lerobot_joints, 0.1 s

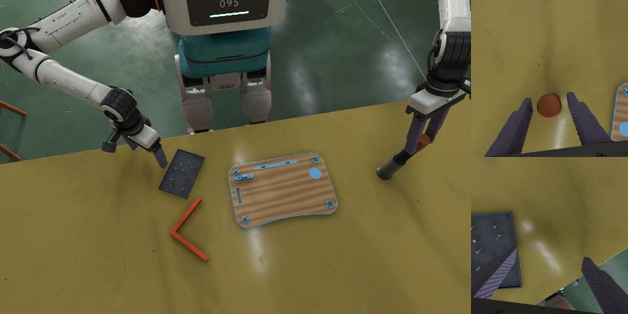R joints 73 69 -82 125 -99 87 97, 362 -289 50, 0 0 -100, -67 -74 0, 106. L joints 122 69 -115 98 -93 80 -132, 520 436 201, 32 11 -94, 35 -94 0, 56. Torso joints 297. Base. Camera 806 -93 871, -43 7 -90, 16 99 0
{"right_j1.pos": 73.5, "right_j2.pos": 69.2, "right_j3.pos": -82.2, "right_j4.pos": 124.5, "right_j5.pos": -99.2, "right_j6.pos": 87.2, "right_j7.pos": 97.2, "right_grip.pos": 83, "left_j1.pos": 121.6, "left_j2.pos": 69.1, "left_j3.pos": -114.7, "left_j4.pos": 98.0, "left_j5.pos": -93.0, "left_j6.pos": 80.2, "left_j7.pos": -132.1, "left_grip.pos": 44, "t1.pos": 297.0, "forward.pos": 0.0, "left.pos": 0.0, "turn_left.pos": 0.0}

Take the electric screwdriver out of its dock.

{"right_j1.pos": 73.5, "right_j2.pos": 69.2, "right_j3.pos": -82.2, "right_j4.pos": 124.5, "right_j5.pos": -99.1, "right_j6.pos": 87.2, "right_j7.pos": 97.2, "right_grip.pos": 83, "left_j1.pos": 119.3, "left_j2.pos": 68.9, "left_j3.pos": -115.1, "left_j4.pos": 97.4, "left_j5.pos": -94.0, "left_j6.pos": 77.6, "left_j7.pos": -132.1, "left_grip.pos": 44, "t1.pos": 297.1, "forward.pos": 0.0, "left.pos": 0.1, "turn_left.pos": 0.0}
